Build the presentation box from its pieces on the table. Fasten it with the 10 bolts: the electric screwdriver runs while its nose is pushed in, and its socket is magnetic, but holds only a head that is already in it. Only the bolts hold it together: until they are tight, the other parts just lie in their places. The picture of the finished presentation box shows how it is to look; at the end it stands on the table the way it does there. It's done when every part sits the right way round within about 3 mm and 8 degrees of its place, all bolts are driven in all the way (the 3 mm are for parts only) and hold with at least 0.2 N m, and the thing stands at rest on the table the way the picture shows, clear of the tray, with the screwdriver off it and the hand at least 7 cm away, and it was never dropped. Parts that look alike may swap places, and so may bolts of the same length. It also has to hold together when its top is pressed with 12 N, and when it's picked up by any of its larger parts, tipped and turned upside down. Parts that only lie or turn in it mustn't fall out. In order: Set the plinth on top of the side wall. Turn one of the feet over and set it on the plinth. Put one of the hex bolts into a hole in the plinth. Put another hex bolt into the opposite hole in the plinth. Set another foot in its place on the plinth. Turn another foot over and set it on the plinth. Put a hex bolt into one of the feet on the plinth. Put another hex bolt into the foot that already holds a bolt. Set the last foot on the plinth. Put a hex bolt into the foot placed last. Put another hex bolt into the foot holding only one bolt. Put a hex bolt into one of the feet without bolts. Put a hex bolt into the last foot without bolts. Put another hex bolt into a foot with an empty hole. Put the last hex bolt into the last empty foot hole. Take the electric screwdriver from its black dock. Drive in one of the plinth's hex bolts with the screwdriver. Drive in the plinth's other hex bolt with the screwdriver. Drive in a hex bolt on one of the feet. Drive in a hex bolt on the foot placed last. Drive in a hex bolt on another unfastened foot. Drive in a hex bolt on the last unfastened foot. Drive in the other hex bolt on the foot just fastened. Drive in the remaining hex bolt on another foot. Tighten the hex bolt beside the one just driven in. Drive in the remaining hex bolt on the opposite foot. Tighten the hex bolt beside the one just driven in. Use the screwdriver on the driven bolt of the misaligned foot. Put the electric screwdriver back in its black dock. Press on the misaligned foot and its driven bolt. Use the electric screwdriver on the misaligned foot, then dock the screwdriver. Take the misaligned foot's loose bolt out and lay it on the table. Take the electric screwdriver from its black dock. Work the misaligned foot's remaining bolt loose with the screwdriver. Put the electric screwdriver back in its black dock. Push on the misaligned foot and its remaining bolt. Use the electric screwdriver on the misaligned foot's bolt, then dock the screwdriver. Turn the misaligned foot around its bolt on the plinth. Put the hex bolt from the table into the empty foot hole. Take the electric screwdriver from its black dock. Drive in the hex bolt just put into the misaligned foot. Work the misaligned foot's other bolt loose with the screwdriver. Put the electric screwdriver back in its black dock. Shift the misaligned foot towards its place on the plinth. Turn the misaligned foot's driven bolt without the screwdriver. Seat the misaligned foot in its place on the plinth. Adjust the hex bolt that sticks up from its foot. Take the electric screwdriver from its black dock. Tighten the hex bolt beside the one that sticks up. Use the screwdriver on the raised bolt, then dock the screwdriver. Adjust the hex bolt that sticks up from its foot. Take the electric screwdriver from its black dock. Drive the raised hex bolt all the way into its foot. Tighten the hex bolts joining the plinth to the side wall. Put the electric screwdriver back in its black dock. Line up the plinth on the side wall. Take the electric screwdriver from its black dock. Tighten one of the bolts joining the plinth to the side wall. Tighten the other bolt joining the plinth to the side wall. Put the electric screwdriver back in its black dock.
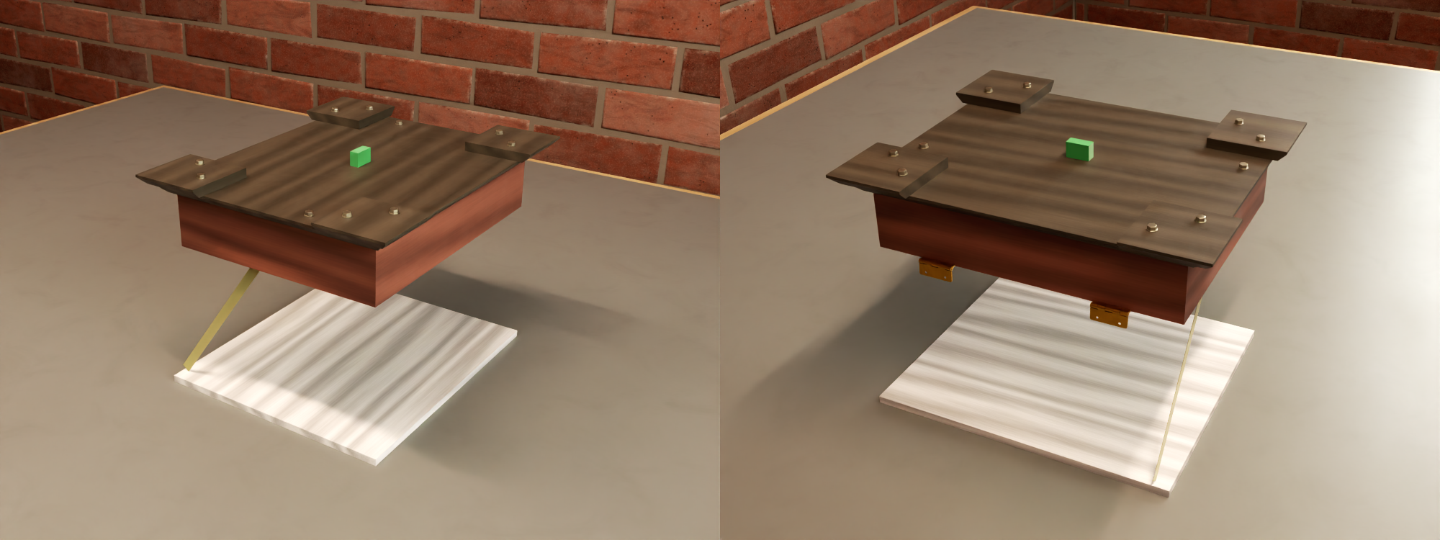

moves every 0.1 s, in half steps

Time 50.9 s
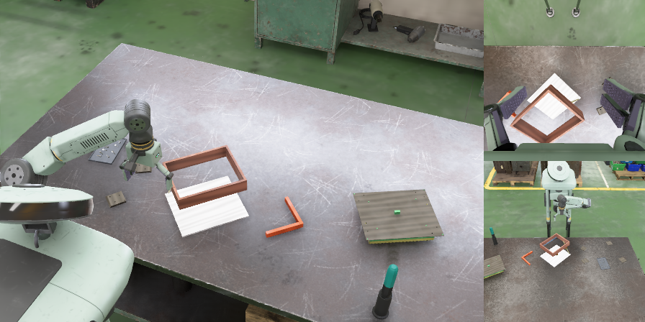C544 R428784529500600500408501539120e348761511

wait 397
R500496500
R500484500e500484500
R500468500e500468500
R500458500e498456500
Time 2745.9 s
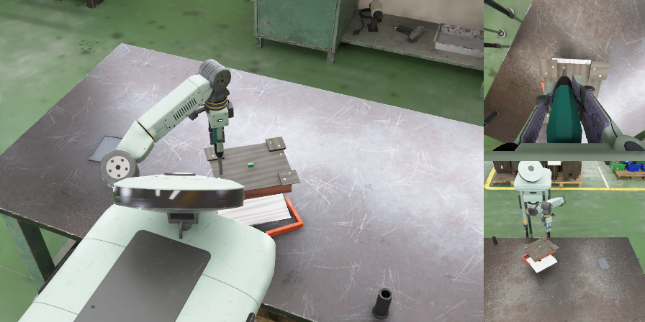C544 R477774560500600500474500597027e418744499

hold
hold
hold
hold
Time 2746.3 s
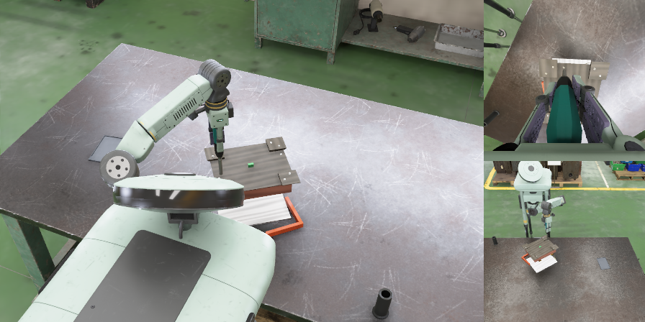C544 R477774560500600500474500597027e418744499

hold
hold
hold
hold
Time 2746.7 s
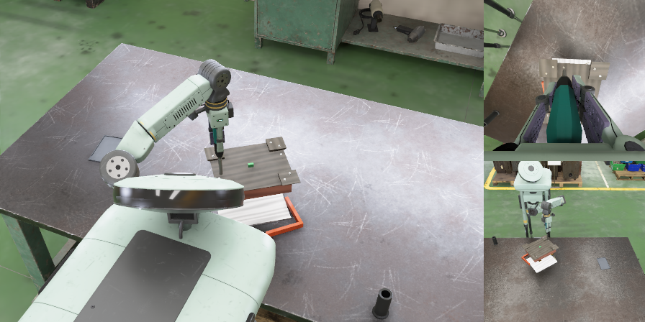C544 R477774560500600500474500597027e418744499

hold
hold
hold
hold
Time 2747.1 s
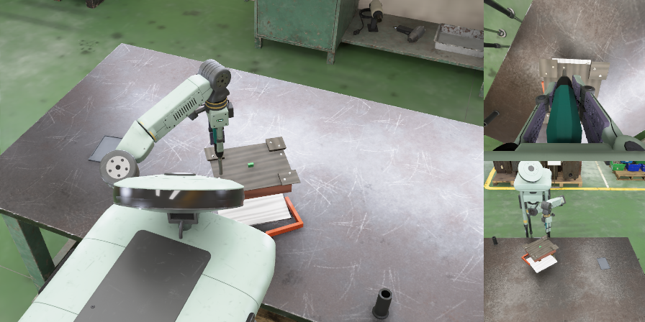C544 R477774560500600500474500597027e418744499

hold
hold
hold
hold
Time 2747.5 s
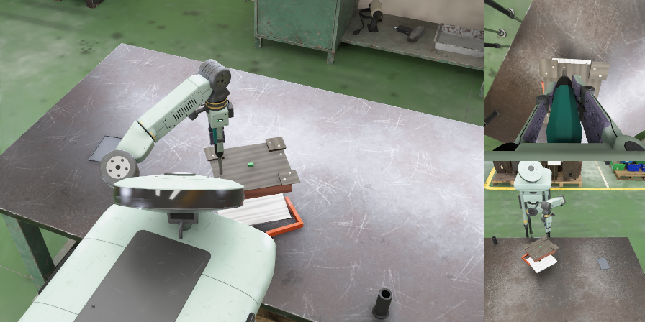C544 R477774560500600500474500597027e418744499

hold
hold
hold
hold
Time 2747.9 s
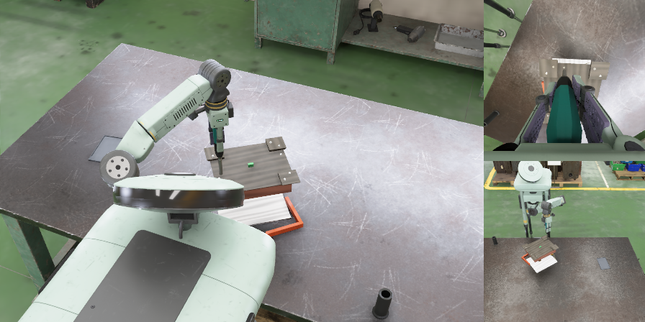C544 R477774560500600500474500597027e418744499

hold
hold
hold
hold
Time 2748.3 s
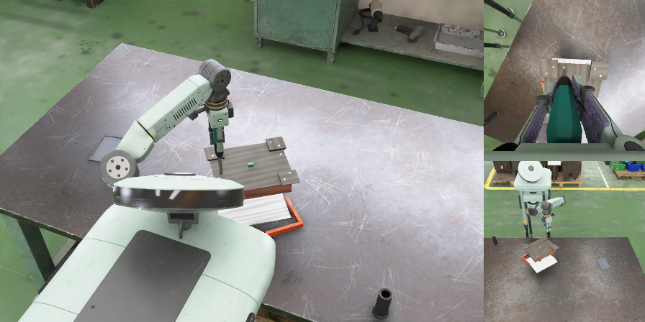C544 R477774560500600500474500597027e418744499

hold
hold
hold
hold
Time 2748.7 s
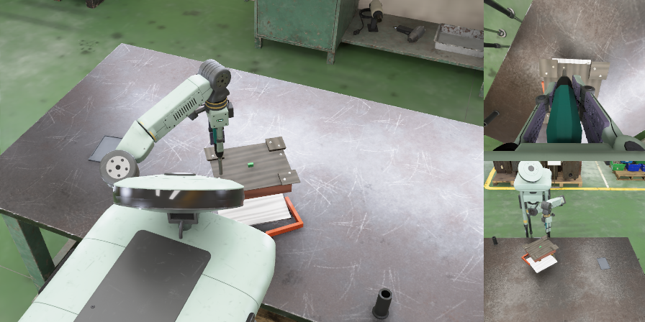C544 R477774560500600500474500597027e418744499

hold
hold
hold
hold
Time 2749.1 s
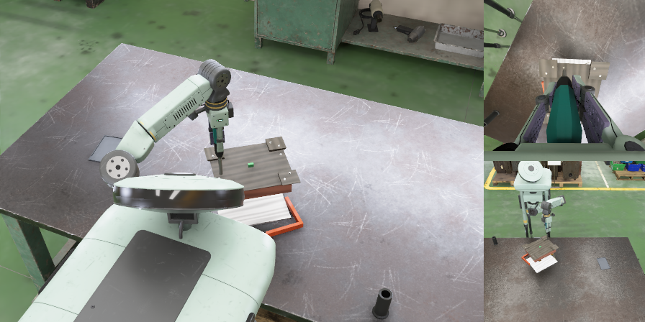C544 R477774560500600500474500597027e418744499

hold
hold
hold
hold
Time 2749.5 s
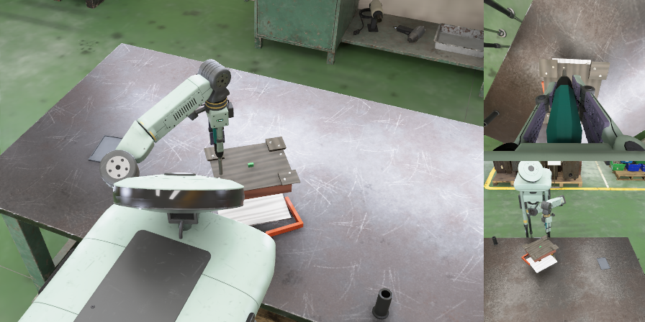C544 R477774560500600500474500597027e418744499

hold
hold
hold
hold
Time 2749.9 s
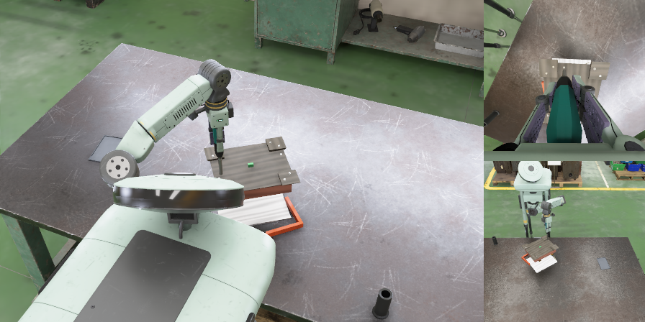C544 R477774560500600500474500597027e418744499

hold
hold
hold
hold
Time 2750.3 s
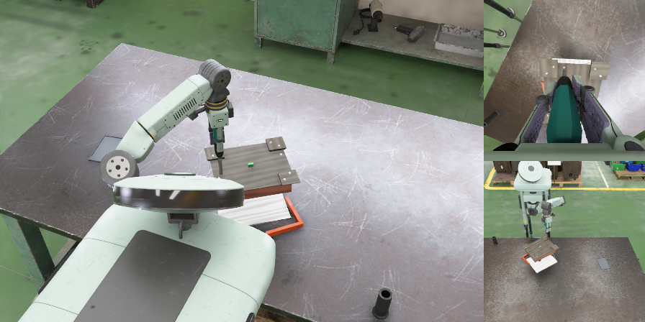C544 R477774560500600500474500597027e418744499

hold
hold
hold
hold
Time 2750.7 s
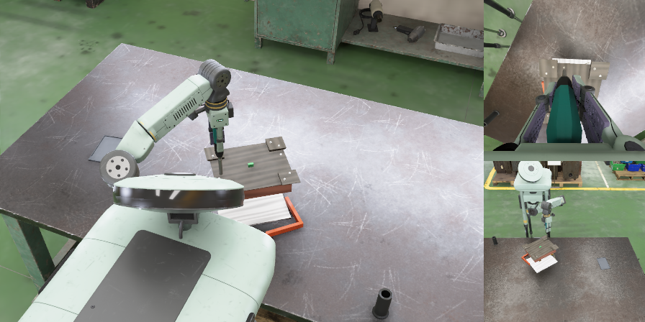C544 R477774560500600500474500597027e418744499

hold
hold
hold
hold
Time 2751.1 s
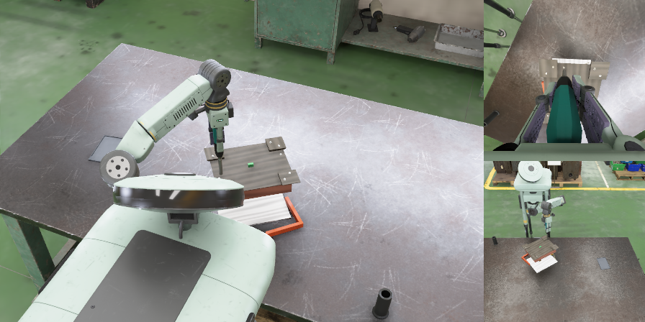C544 R477774560500600500474500597027e418744499

hold
hold
hold
hold
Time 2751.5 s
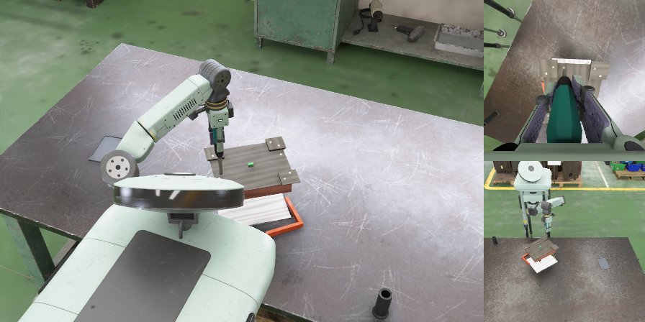C544 R477774560500600500474500597027e418744499

hold
hold
hold
hold
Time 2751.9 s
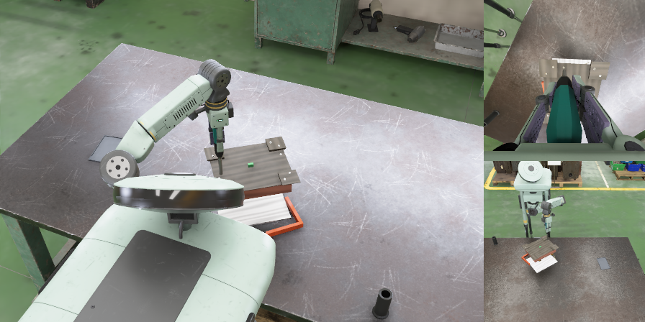C544 R477774560500600500474500597027e418744499

hold
hold
hold
hold
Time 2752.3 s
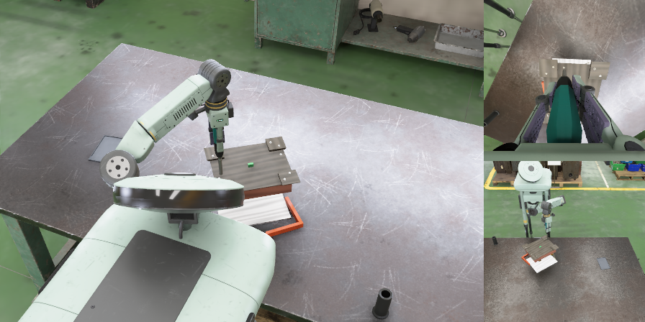C544 R477774560500600500474500597027e418744499

hold
hold
hold
hold
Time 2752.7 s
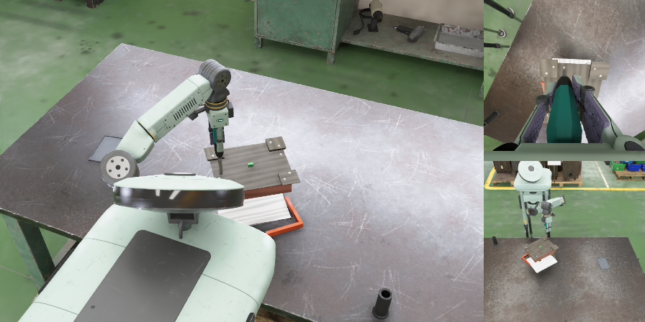C544 R477774560500600500474500597027e418744499

hold
hold
hold
hold
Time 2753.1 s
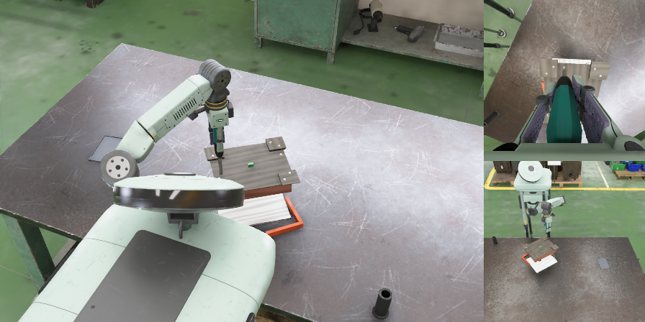C544 R477774560500600500474500597027e418744499

hold
hold
hold
hold
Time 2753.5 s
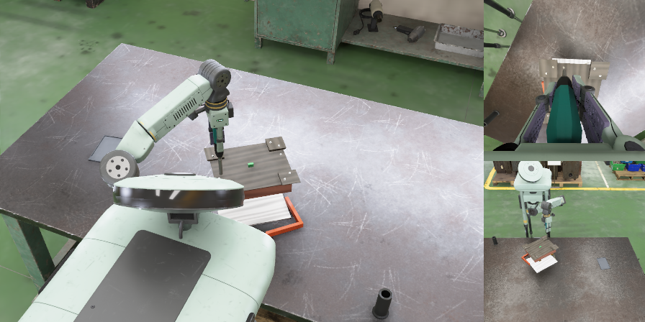C544 R477774560500600500474500597027e418744499

hold
hold
hold
hold
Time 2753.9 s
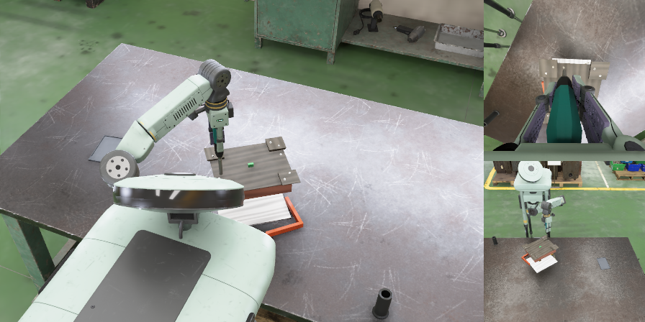C544 R477774560500600500474500597027e418744499

hold
hold
hold
hold
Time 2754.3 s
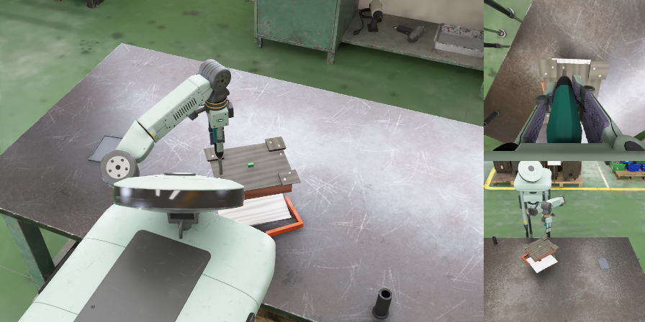C544 R477774560500600500474500597027e418744499

hold
hold
hold
hold
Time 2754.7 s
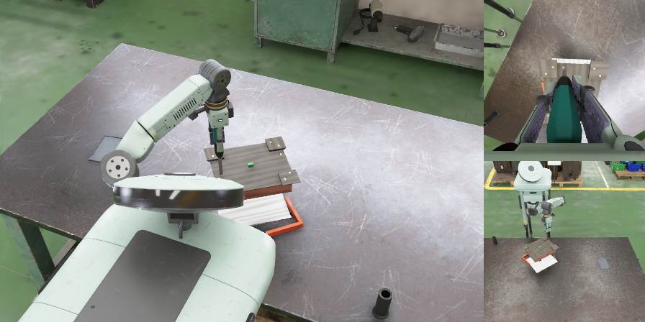C544 R477774560500600500474500597027e418744499

hold
hold
hold
hold
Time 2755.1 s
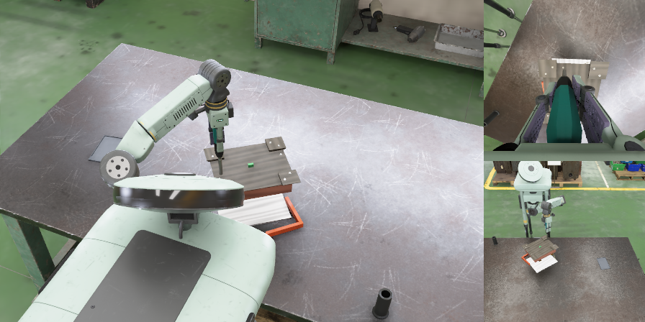C544 R477774560500600500474500597027e418744499

hold
hold
hold
hold
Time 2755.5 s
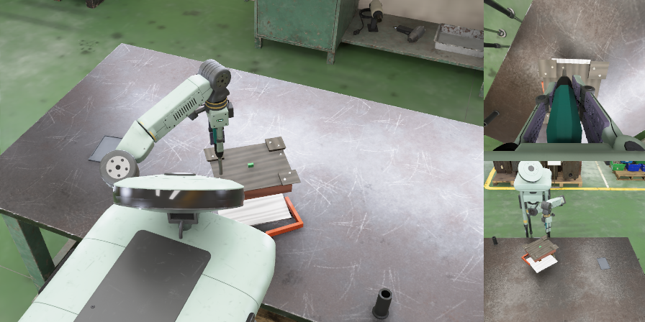C544 R477774560500600500474500597027e418744499

hold
hold
hold
hold
